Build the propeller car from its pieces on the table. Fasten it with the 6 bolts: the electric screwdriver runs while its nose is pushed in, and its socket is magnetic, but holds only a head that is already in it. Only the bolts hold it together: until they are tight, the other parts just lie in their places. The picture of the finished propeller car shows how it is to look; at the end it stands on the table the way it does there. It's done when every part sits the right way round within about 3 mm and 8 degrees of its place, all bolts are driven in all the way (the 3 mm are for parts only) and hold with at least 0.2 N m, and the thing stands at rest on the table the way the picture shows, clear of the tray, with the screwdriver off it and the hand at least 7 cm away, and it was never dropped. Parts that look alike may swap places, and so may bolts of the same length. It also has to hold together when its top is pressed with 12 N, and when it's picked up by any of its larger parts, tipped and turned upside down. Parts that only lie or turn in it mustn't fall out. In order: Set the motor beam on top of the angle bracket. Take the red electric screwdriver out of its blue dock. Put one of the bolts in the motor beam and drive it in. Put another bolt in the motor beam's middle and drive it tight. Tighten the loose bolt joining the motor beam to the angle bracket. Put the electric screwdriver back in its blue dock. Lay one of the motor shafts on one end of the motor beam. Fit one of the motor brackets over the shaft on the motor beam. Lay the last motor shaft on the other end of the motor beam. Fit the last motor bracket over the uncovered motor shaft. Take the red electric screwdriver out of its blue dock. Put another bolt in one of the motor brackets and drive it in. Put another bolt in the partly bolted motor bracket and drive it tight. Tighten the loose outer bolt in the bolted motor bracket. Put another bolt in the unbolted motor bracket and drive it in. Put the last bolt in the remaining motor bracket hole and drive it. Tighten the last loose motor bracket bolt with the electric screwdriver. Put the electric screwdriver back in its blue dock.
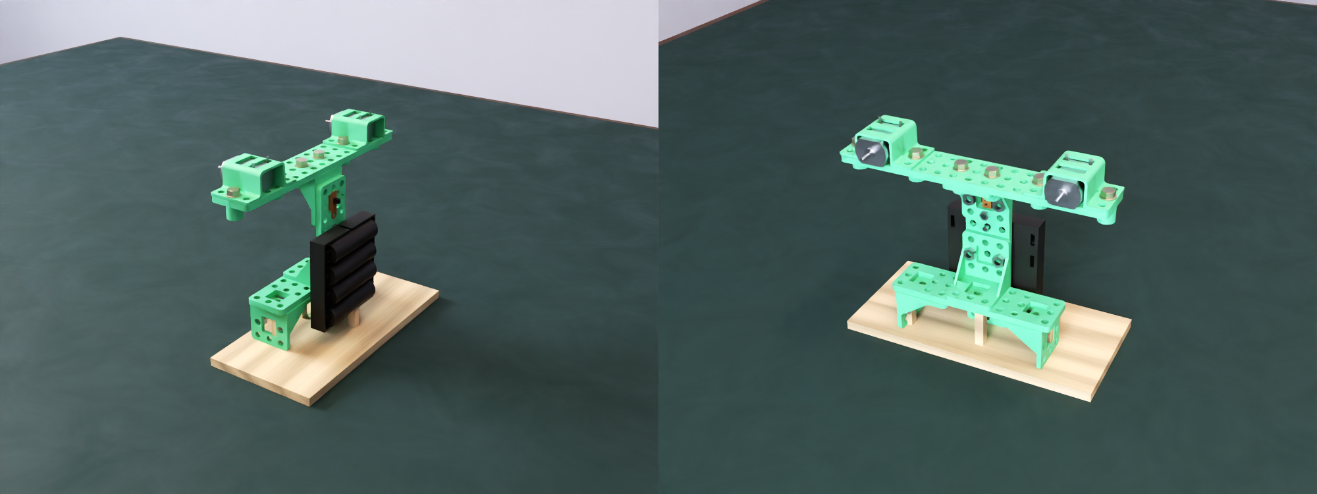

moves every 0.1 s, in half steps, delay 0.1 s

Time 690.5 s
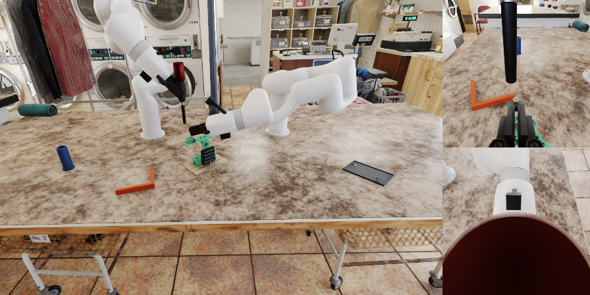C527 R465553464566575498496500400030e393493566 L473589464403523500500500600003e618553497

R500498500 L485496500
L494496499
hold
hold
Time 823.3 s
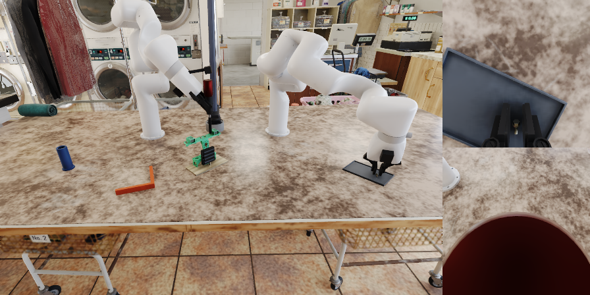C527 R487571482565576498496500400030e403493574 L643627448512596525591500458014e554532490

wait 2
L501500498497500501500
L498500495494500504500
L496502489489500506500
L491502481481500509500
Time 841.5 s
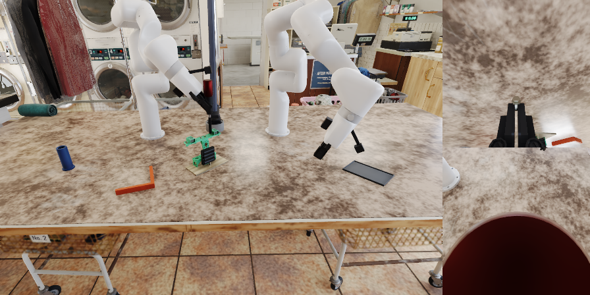C527 R487571482565576498496500400030e403493574 L585610454455589510451485414003e564498523

L423484515477558527500
L426486517474554528500
L424486516471552529500
L423486515467552529500
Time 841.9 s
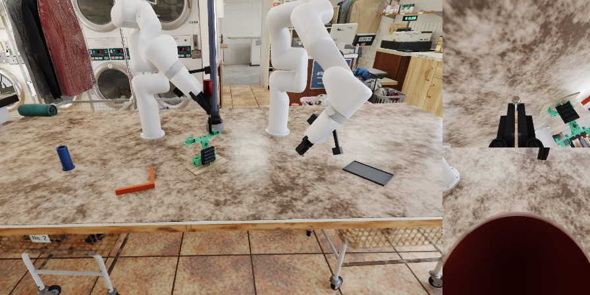C527 R487571482565576497496500400030e403493574 L569608457444581515427459445003e566496526

L424486516465550528500
L426486517463546529500
L424486516462544531500
L424486516462544531500e507496510
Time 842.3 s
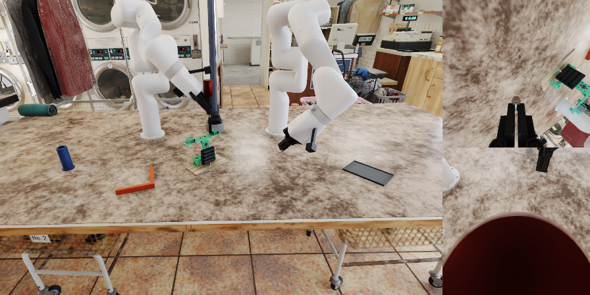C527 R487571482565576497496500400030e403493574 L553605461434573518425435487003e566495530

L424486518459544532500
L425486519459544532500
R500504500 L425484519459544532500
L426484517456542533500
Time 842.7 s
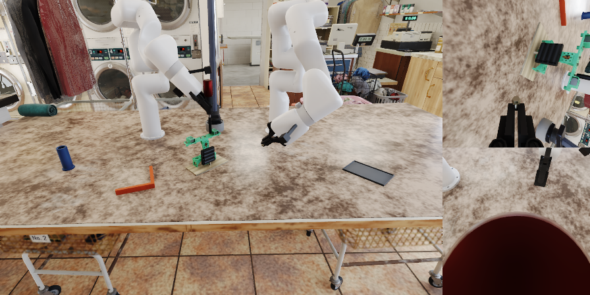C527 R487571482565576497496500400030e403493574 L539602464426564520441423525003e567494531

R499506502 L426486517454538534500
R499506502 L427488519455534532500
R499508502 L426486517452530533500
L425484514451528535500
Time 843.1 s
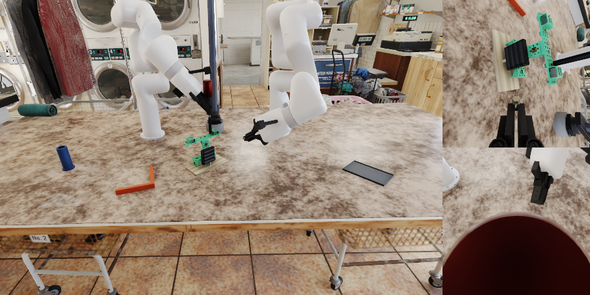C527 R487571482566575497496500400030e403493574 L521599468417551524476430567003e564495531

L425484514449526534500
R502506501 L430484514449524534500
L427484515448526536500
L428486513451524535500
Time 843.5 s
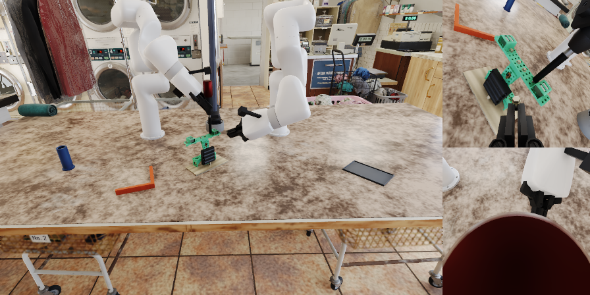C527 R487572482566575497496500400030e403493574 L507596470412540524503454589003e562495531

R499506502 L429488516454524534500
R499508502 L440494516461520528500
L453502511468514523500
L465512510481508513500
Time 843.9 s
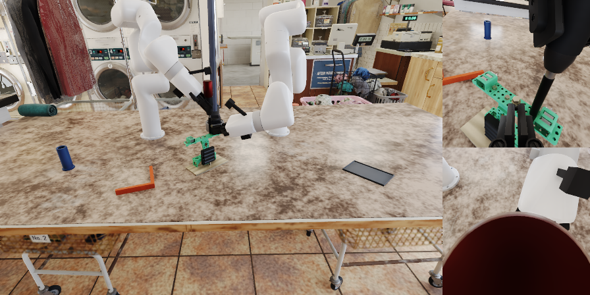C527 R487572482566575497496500400030e403493574 L493593473408528528526489596003e556497527

L477516507490504507500
L488512503497502503500
L495510502
L497510501
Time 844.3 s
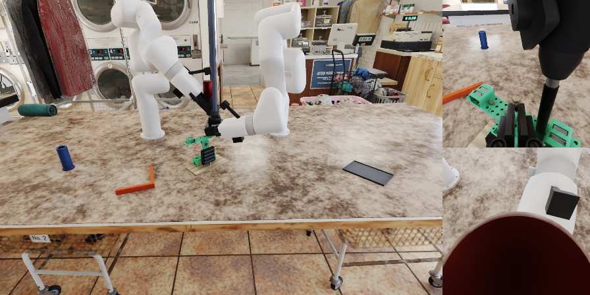C527 R487572482566575497496500400030e403493573 L487596475408524530531500595003e552500525

L500510500
L502510501
R502506501 L502510501
L502510501
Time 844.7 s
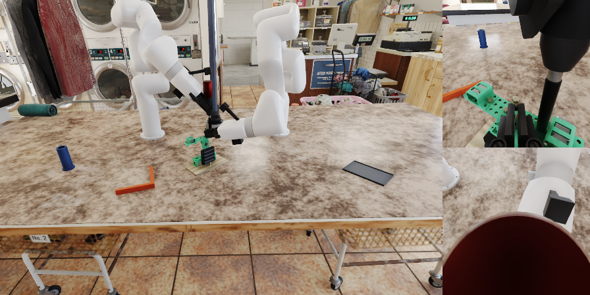C527 R487572482566575497496500400030e403493573 L487598475408524530531500595003e551500524

hold
L504510502
hold
hold
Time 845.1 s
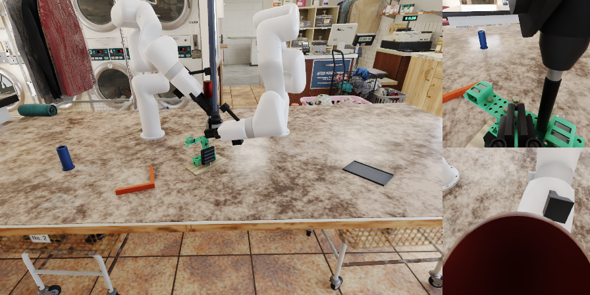C527 R487572482565576497496500400030e404493573 L487598475408523530531500595003e550501523

hold
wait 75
R500502500
R502498501
R502494501
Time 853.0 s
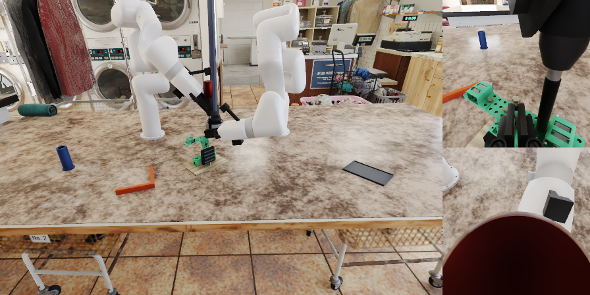C527 R487572482565576497496500400030e403493573 L487598475408523530531500595003e550501523

R500492500
R501486498501500498500
R501482498
R501476498 L502506501
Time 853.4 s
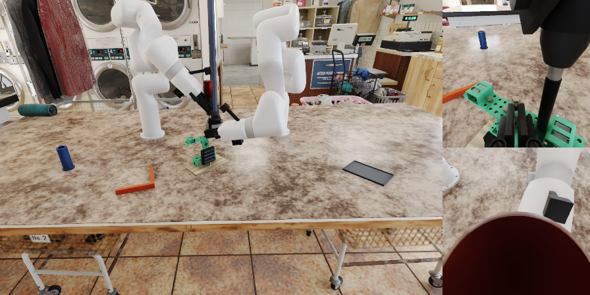C527 R487571482566575497496500400030e403494574 L487598475408523530531500595003e550501523

R499478497 L500502500
R498478499 L500498500
R500476500 L501494498
R500470500 L505486498
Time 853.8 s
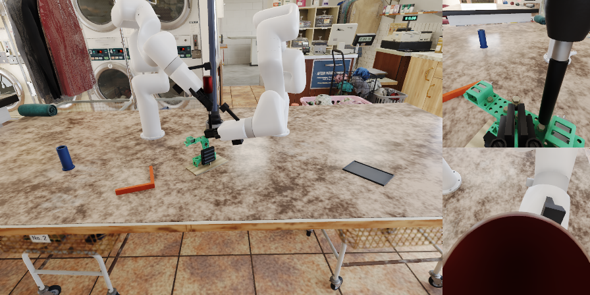C527 R487567482566575498496500400030e403494576 L487598475408524530531500595003e551500524

R500460500 L511480496
R498456499 L519478502499492502500
R498458499 L523476513499484502500
R500460500 L525476522499476502500
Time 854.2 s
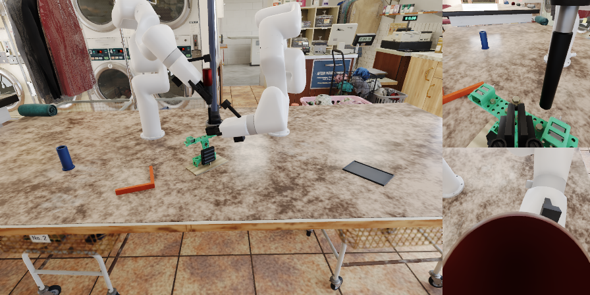C527 R487559482566575497496500400030e402495578 L490593475407524526527500596003e556497529

R499468502 L521480527499474502500
R500478500 L511488525499478502500
R500484500 L500490520499484502500
R500492500 L492492512502492501500
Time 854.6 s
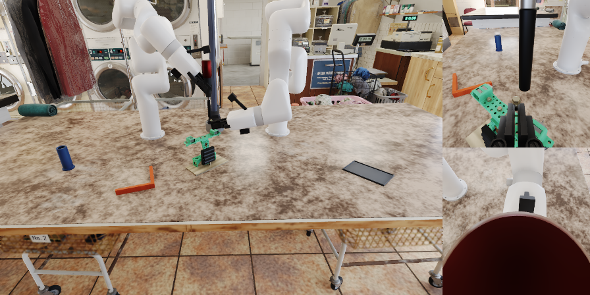C527 R487553482566575497496500400030e402495579 L493590480403522512512501599003e564493538

R500496500 L491494505
L492496503500500500500
hold
hold
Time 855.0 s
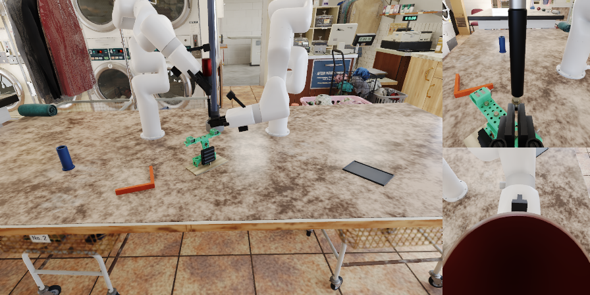C527 R487552482566575498496500400030e402495579 L492589481403522508509501600003e567492541

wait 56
L500498500
hold
L503496499
L504492500
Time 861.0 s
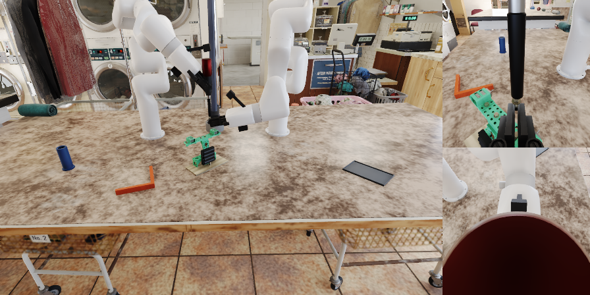C527 R487552482566575498496500400030e402495579 L492588481403522508509501600003e567492541

L504490500
L500492500
hold
L497496501
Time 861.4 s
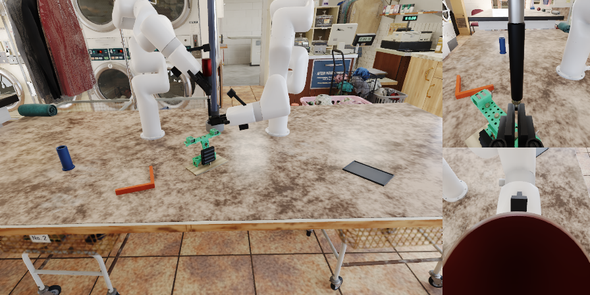C527 R487552482566575498496500400030e402495579 L492587481403522508509500600003e569491542

L497498501
L496498500
hold
L501500498
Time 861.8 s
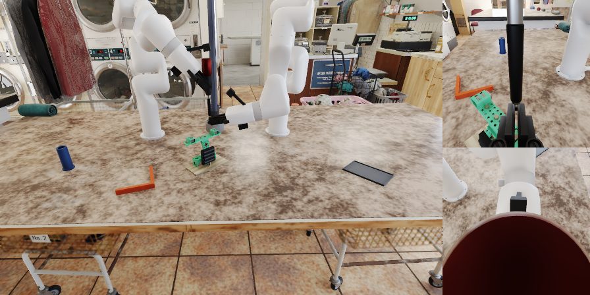C527 R487552482566575497496500400030e402495579 L492587482403522508509501600003e569491542

hold
hold
hold
hold
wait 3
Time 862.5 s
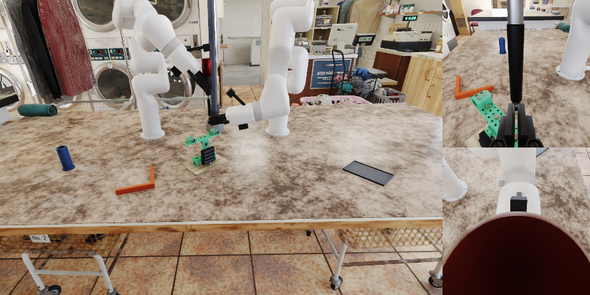C527 R487552482566575497496500400030e402495579 L492587481403522508509501600003e569491542

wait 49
L501496498
L500494500
L500492500
L500490500
L500490500
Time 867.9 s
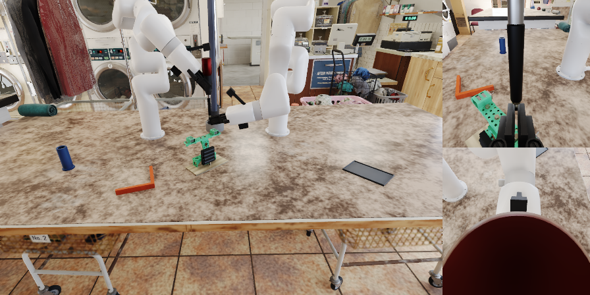C527 R487552482566575497496500400030e402495579 L492586481403523508509500600003e570491543

L500490500
hold
L500492500
hold
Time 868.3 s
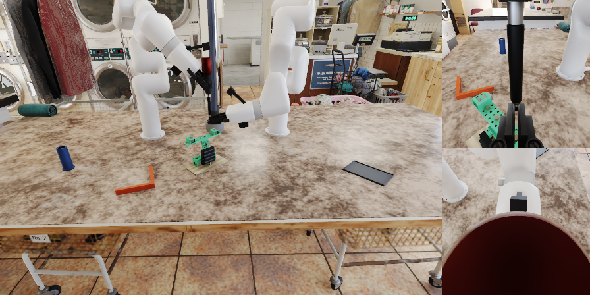C527 R487551482566575497496500400030e402495579 L492585481403523508509500600003e571491544

L500494500
L500494500
hold
L499494502
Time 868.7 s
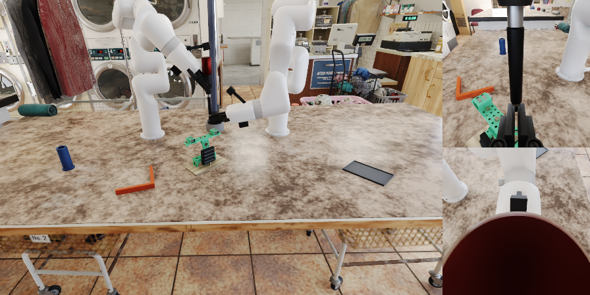C527 R487551482566575497496500400030e402495579 L492585481403523508509501600003e571491544

hold
R500508500499500502500
hold
hold
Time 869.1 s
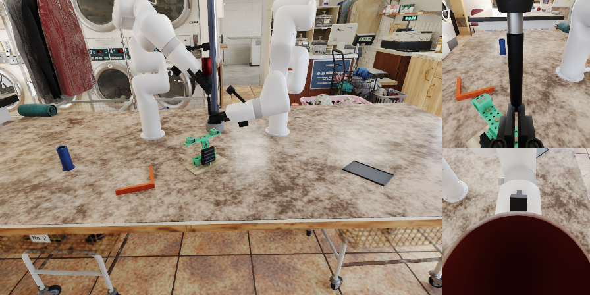C527 R487551482566575498496500400030e402495579 L492584482403523508509501600003e572491545

L500500500
L500502500
L500502500
hold
hold
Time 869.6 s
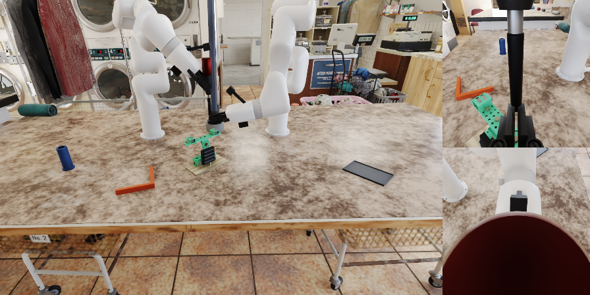C527 R487552482566575498496500400030e402495579 L492585482403522508509501600003e571491544

hold
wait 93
L500500500500500500514
L500500500500500500506
L502502501
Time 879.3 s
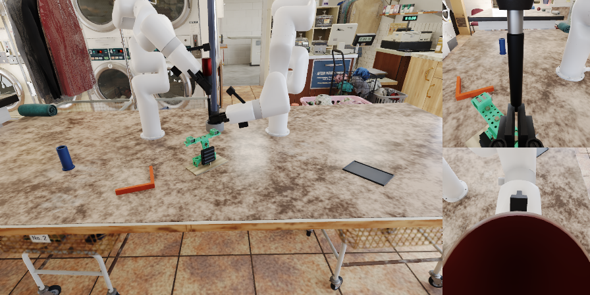C527 R487552482566575498496500400030e402495579 L492585482403523508509500600003e571491544

R502502501 L509504500
R506506505 L516506499
R513516510 L522508495500504500500
R518524515 L522510490499512497500
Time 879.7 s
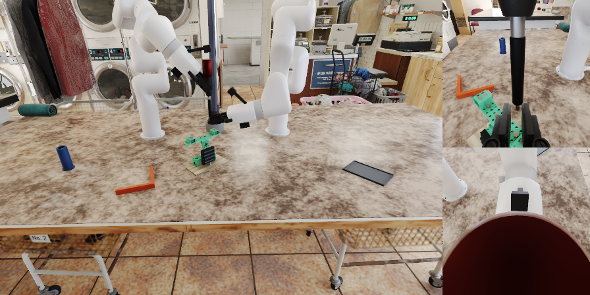C527 R488553482566575497496500400030e402495579 L494586481403522508509501600012e571491544

R522530519 L507514481500522496500
R521532521 L484514473500530496500e437520436
R520534518 L470518473499538497500
R514532513 L470522475501540498500
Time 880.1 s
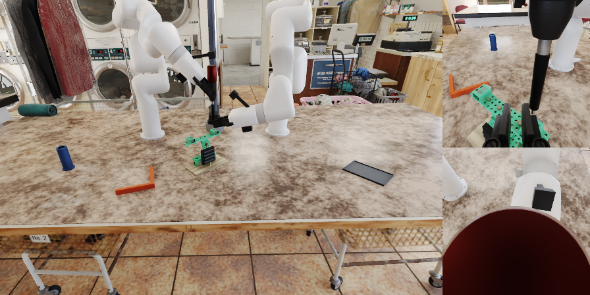C527 R492560486566576498497500400030e402495579 L494588477407525525526501597012e559495531

R508532510 L470524480502536501500
R504528506 L473524483501530503500
R502516501 L479524493501518503500
R500510500 L485520500502508501500
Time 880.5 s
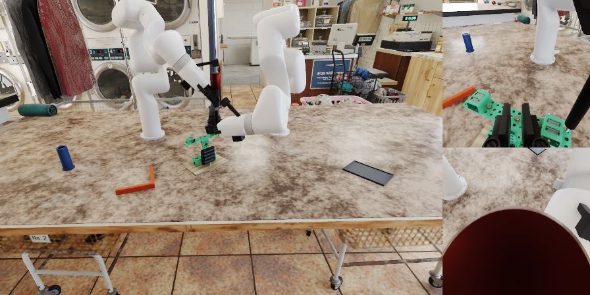C527 R494566488566575497496500400030e402495577 L488593474414525545547500588012e549502520

L492516503
L494510504
R501498498
L499502502
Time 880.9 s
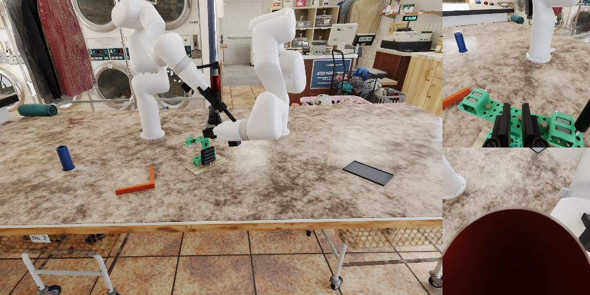C527 R494568488566575497496500400030e403494577 L486596474416524549550500587012e546505517

hold
hold
hold
hold
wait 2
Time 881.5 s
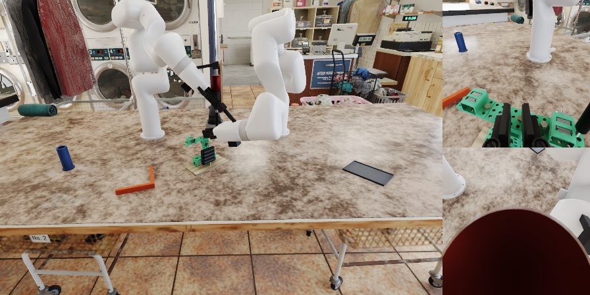C527 R494568488566575497496500400030e403494577 L486597474416524548550500587012e546505517

hold
hold
hold
hold
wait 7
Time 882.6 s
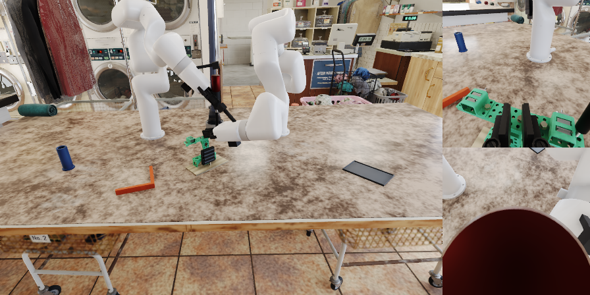C527 R494568488566575497496500400030e403494577 L486597474416524548550500587012e546505517

hold
hold
hold
hold
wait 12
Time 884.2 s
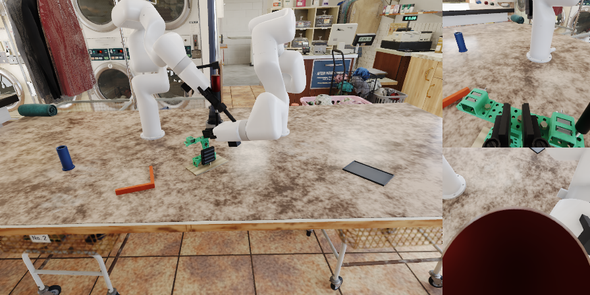C527 R494568488566575497496500400030e403494577 L486597474416524548550500587012e546505517

hold
hold
hold
hold
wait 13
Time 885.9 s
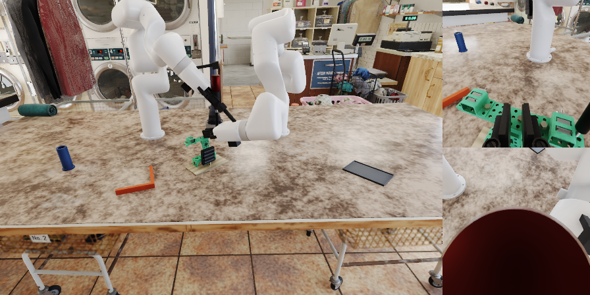C527 R494568488566575497496500400030e403494577 L486597474416524548550500587012e546505517

hold
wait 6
R504500502
R505502504
R505502504
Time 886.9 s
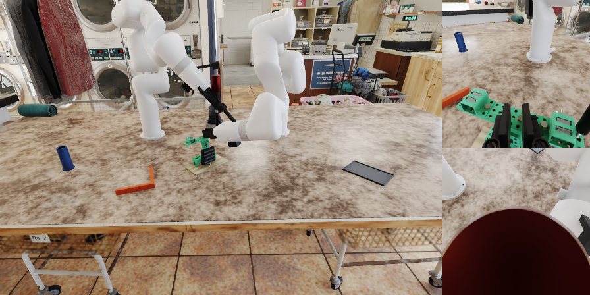C527 R495568488566575497496500400030e403494576 L486597474416524548550500587012e546505517

hold
R500500500
R500502500
hold
hold
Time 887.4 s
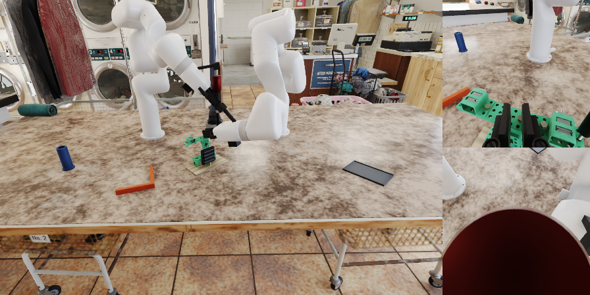C527 R495569488566575497496500400030e403494576 L486597474416524548550500587012e546505517

R500500500
R500502500
hold
R500500500
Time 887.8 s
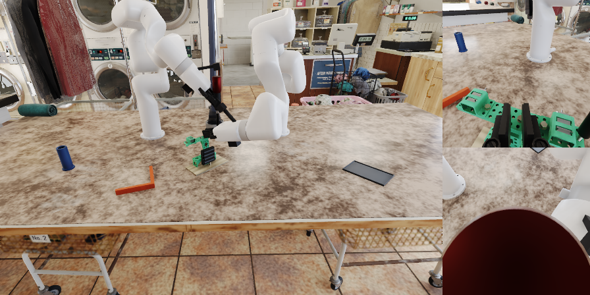C527 R495570488566575497496500400030e403494576 L486597474416524548550500587012e546505517

R500500500
hold
R498502499
hold
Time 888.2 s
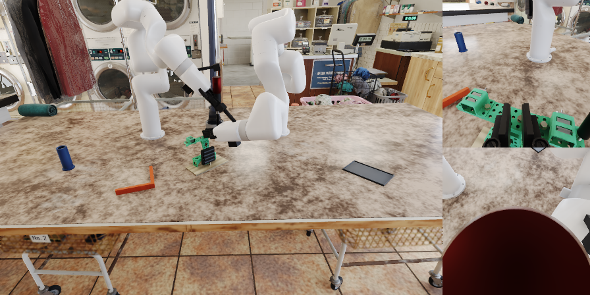C527 R495570488566575497496500400030e403494576 L486597474416524548550500587012e546505517

hold
R500500500
hold
R500502500
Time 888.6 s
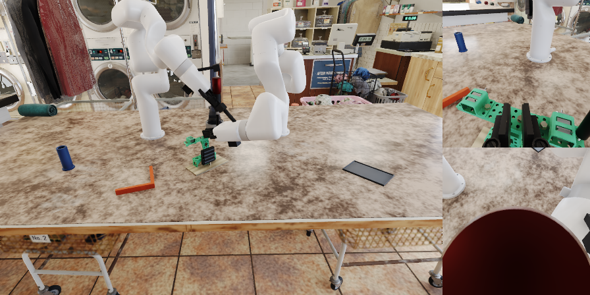C527 R495570488566575497496500400030e403494575 L486597474416524548550500587012e546505517

R500502500
hold
R500502500
hold
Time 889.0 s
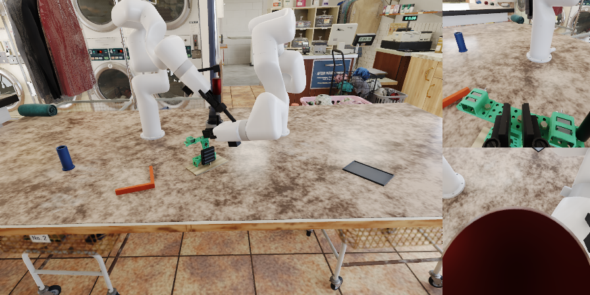C527 R495571488566575497496500400030e403494575 L486597474416524548550500587012e546505517

hold
R500502500
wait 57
R500504500 L500502500
L500504500
R500508500 L500508500
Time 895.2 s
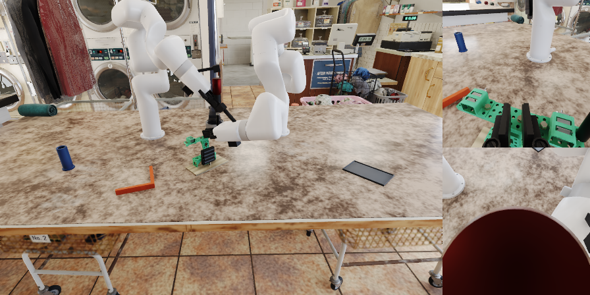C527 R495571488566575497496500400030e403494575 L486597474416524548550500587012e546505517

R499510502 L500510500
R499510502 L501510503
R499510502 L501510503
R497512501 L502510501500500500500
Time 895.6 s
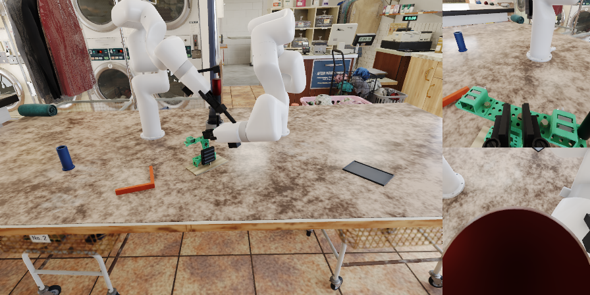C527 R495572488566575497496500400030e403494575 L486598474416524548550500587012e545506517

hold
hold
hold
R499510502
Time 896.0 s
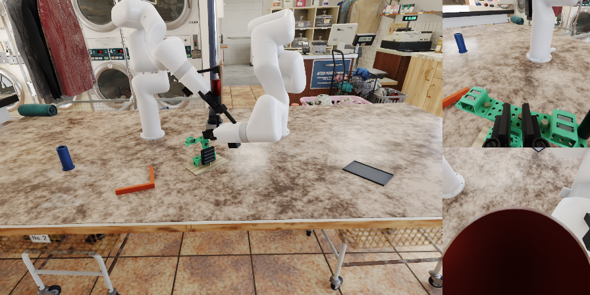C527 R495572488566575497496500400030e403494575 L486598474416523549550501586012e545507516

hold
hold
R499510502
hold
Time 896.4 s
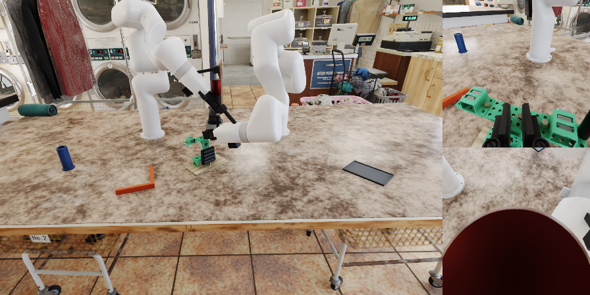C527 R495572488566575497496500400030e403494575 L486598474416523549550501586012e545507516

hold
R499510502
hold
R499510502
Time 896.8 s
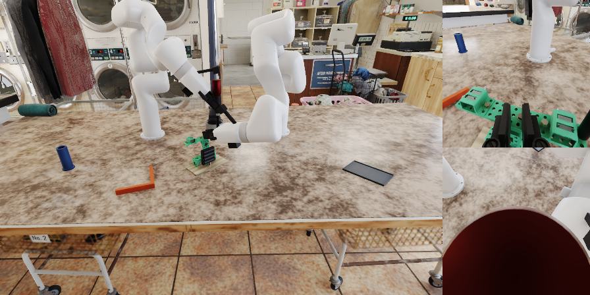C527 R495572488566575497496499400030e403494575 L486598474416523549550501586012e545507516

hold
R499510502
hold
hold
